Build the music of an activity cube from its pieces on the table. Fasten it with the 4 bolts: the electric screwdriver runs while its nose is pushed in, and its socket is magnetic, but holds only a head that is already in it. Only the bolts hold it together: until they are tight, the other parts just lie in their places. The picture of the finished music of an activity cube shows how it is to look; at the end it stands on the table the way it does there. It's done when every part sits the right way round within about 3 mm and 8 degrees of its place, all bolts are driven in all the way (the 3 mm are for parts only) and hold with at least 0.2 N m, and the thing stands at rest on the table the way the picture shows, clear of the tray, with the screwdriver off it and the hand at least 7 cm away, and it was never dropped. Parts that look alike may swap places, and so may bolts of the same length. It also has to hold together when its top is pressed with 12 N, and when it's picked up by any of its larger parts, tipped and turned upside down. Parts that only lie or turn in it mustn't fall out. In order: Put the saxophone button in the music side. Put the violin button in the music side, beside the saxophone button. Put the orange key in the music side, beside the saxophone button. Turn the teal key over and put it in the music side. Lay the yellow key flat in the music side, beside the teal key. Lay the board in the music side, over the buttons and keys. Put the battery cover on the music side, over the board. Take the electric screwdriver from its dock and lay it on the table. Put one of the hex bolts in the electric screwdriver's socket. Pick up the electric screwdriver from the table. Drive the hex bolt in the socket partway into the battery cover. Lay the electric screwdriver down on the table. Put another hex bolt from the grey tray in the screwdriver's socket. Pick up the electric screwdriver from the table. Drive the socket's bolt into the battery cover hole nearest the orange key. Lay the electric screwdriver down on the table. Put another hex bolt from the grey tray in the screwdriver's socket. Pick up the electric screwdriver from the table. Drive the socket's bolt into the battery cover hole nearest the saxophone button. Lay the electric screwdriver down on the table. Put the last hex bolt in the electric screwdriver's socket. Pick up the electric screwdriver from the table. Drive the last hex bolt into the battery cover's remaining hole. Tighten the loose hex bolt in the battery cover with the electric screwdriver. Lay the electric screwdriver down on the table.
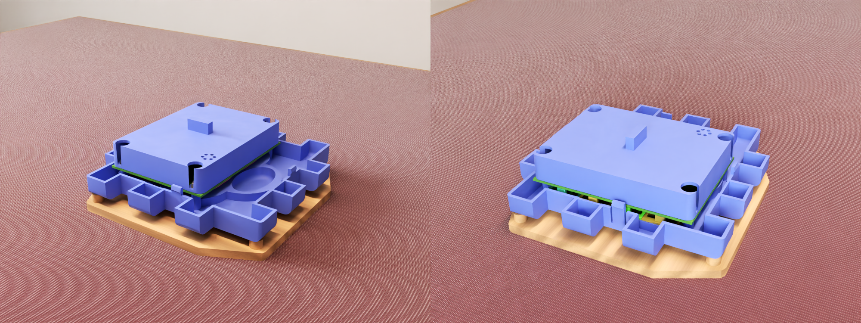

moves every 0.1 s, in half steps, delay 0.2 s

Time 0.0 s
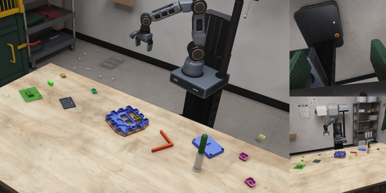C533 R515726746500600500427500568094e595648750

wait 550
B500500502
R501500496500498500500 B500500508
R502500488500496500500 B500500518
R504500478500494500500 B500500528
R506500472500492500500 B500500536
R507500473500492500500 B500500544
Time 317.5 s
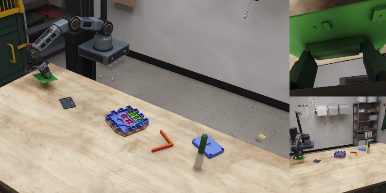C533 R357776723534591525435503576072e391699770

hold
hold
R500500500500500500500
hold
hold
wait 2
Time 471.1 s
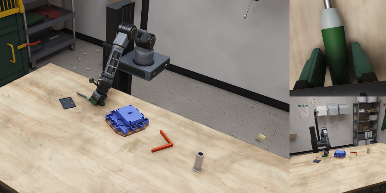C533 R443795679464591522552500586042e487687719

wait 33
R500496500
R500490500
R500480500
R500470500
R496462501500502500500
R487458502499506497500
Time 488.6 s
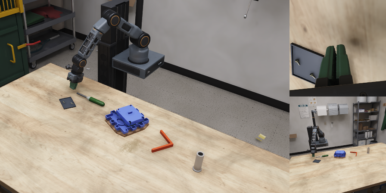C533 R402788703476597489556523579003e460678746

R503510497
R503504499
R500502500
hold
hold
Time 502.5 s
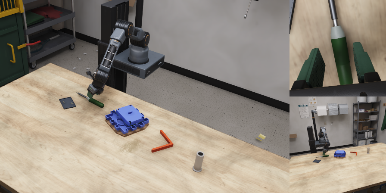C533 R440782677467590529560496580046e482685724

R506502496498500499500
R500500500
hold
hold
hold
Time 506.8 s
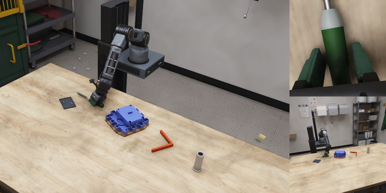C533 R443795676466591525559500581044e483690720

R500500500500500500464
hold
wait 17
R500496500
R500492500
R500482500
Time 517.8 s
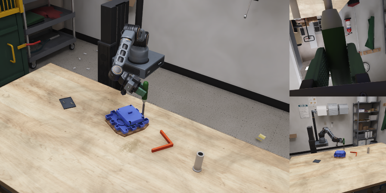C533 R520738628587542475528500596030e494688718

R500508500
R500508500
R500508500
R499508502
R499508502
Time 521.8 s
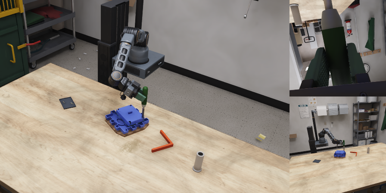C533 R520747628587542475528500596030e494692716

R500508500
R500510500
hold
R500510500
hold
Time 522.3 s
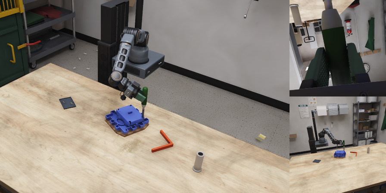C533 R520747628587542475528500596030e494692716

hold
R501508498
hold
hold
hold
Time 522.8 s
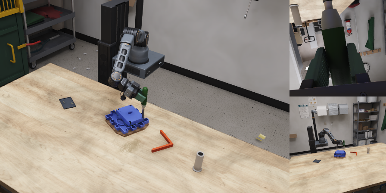C533 R520748628587542475528500596030e494692716

hold
R502510501
hold
hold
R501508498
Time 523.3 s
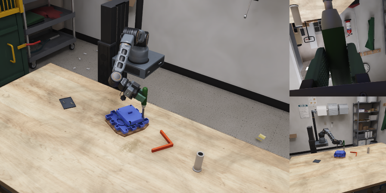C533 R520748628587542475528499596030e494692716

hold
hold
hold
R500510500
hold
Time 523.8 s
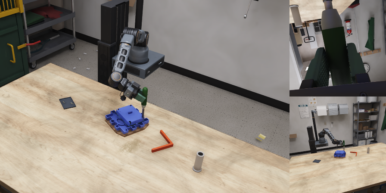C533 R520748628587542475528499596030e494693716

hold
hold
hold
hold
hold
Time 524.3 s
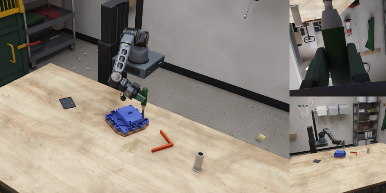C533 R520748628587542475528500596030e493693716

hold
R501510498
hold
hold
hold
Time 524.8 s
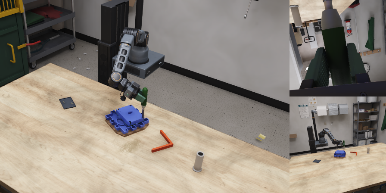C533 R520748628587542475528499596030e493693716

R502508501
hold
hold
hold
R500510500
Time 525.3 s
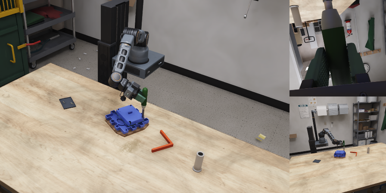C533 R520749628587542475528500596030e494693716

hold
hold
R503508499
hold
hold
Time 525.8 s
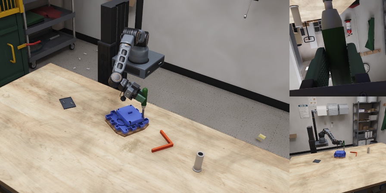C533 R520749628587542475528500596030e493693716

R500508500
hold
hold
hold
hold
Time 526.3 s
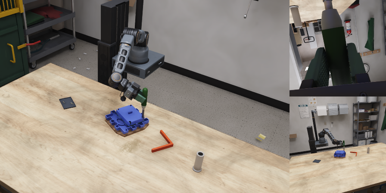C533 R520749628587542475528500596030e494693716

R500508500
R501510498
hold
hold
hold
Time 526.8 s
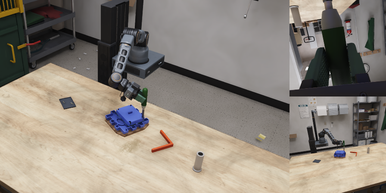C533 R520749628587542475528500596030e494693716

hold
hold
hold
hold
hold
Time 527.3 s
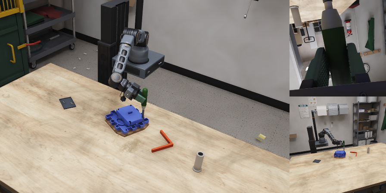C533 R520749628587542475528499596030e494693716

hold
hold
hold
R500508500
R500504500499498502500
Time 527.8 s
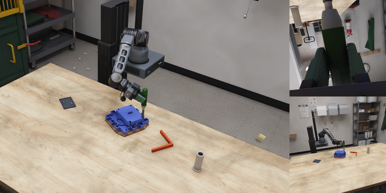C533 R520749628587542475528499596030e494693716

R500502500
R500500500500496500500
R499498502
R500498500
R502496501
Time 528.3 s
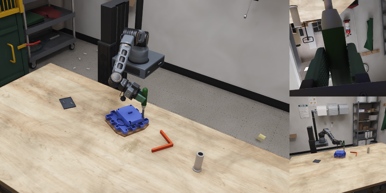C533 R520748628588542476526500596030e493694715

R502494501
R499492502
R499490502500500500500
R500492500
R500496500
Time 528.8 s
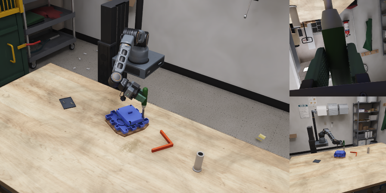C533 R520748628588542477526500597030e494693716

hold
hold
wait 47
R500496500
R500490500
R498482499
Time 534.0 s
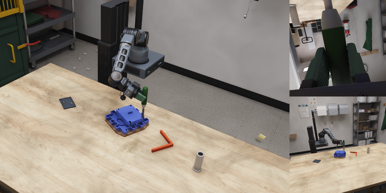C533 R520747628587543477526500597030e494693716

R497472501
R494464504503500503500
R485458512509500510500
R469460521516502516500
R449470535522504527500
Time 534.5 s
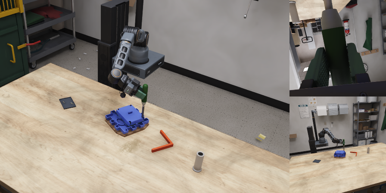C533 R520743628587543477526500597030e494690717

R433484546527504537500
R420494557531504545500
R412500562531504549500
R407504565529504551500
R405504564526504552500
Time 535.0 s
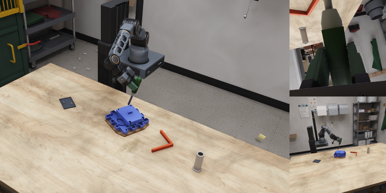C533 R507736636573566485530488595030e492680724

R406504562526504552500
R406502562526504554500
R403502563523504555500
R403502563521506554500
R405502564519506554500
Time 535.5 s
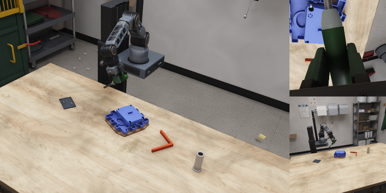C533 R480737655530595505543482588030e491672731

R410506562515504552500
R422522551513502547500
R439544540510502538500
R458568528506502525500
R472586520504500518500
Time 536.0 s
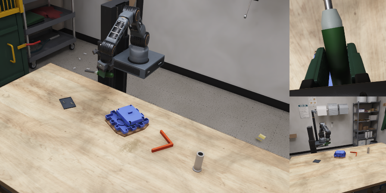C533 R456739671484597520554492584030e492666737

R478598514504498514500
R481602510501498509500
R484602509500496506500
R486600510500496506500
R488600509501496504500
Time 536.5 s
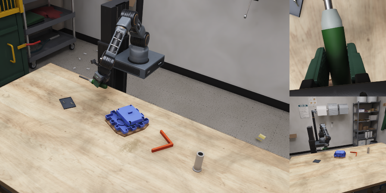C533 R447762676469592523555498583030e489672732

R488592509499494502500
R489578507
R494560506499498502500
R499540504
R501524503
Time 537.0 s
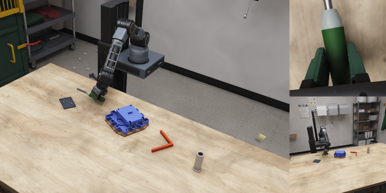C533 R443787678465591522552500585030e484683724

R500512500
R500508500
hold
hold
hold
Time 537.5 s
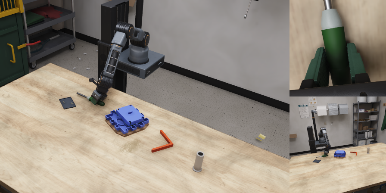C533 R443795679464591521552500585030e483687722

hold
R500500500
hold
hold
hold
hold
R500498500500500500514
R500500500500500500512
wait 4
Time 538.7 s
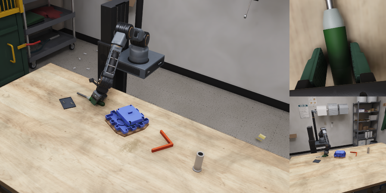C533 R443795679464591522552500585039e483688722

hold
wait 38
R500494500
R500484500
R502472501
R502464501501498498500
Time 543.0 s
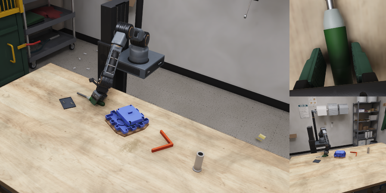C533 R443794679464591522552500585042e483687722

R498462499504492495500
R492466499507484492466
R484478497511472487500
R480488497513460481500
R477498498515452476500
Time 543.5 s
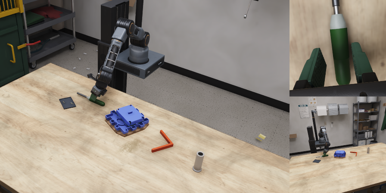C533 R442785679466592522544495590042e484682725

R475500498516446474500
R475502498514444473500
R476502496512442472500
R476502496509442474500
R474504495507442475500
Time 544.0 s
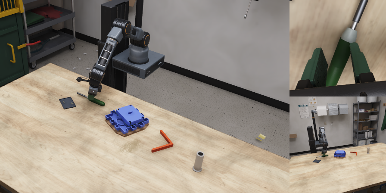C533 R436784678478595521495478597034e479684726

R473502497504440476500
R475502498502438475500
R476502496500438477500
R476502496497438478500
R476502496495438479500
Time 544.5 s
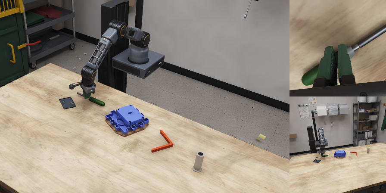C533 R429785677490598516439481577007e472688727

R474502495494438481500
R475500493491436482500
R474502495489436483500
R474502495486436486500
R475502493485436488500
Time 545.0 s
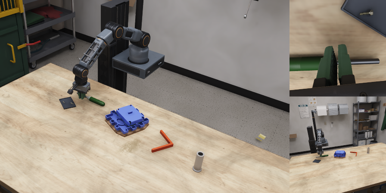C533 R422786675502600507405499530007e466692729

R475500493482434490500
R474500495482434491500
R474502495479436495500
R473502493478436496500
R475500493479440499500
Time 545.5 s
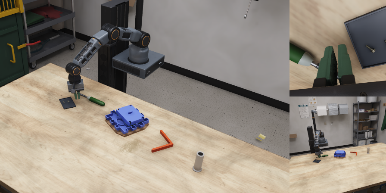C533 R415786674510599495405509469007e461696731

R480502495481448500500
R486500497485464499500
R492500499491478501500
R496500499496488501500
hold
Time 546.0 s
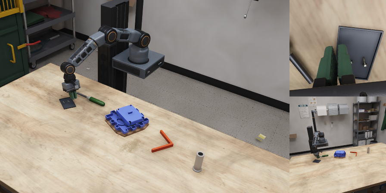C533 R410786672516598485429501430007e456700733

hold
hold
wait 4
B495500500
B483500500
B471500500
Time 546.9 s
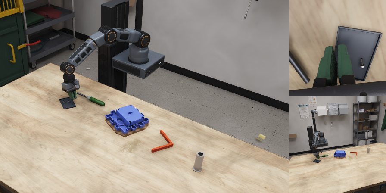C533 R409786672517597484431500428007e456701733

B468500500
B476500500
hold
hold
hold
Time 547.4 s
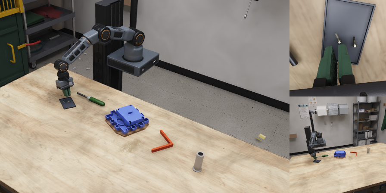C533 R399786678517597484431500428007e445701740

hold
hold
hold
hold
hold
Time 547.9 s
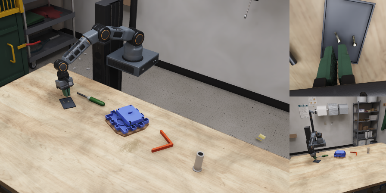C533 R398786679517597484431500428007e445701740

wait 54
R501502498
R500504494
R498508487
R496514475
R496520469
R496524469
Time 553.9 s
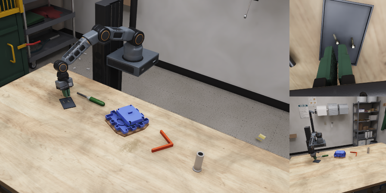C533 R398787677516597484431500428007e445703739

R496524475
R497520484
R499516491
R499514496
R501512498
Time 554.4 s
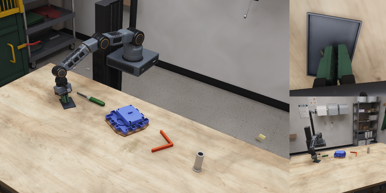C533 R397792671517597485431500428007e444715736

R500508500
hold
hold
R500500500500500500493
hold
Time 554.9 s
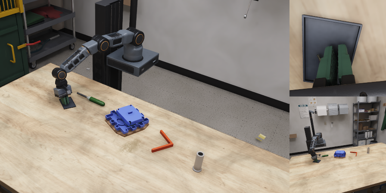C533 R397795670517597484431500428007e444718735

hold
hold
hold
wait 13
R500496500
R500492500
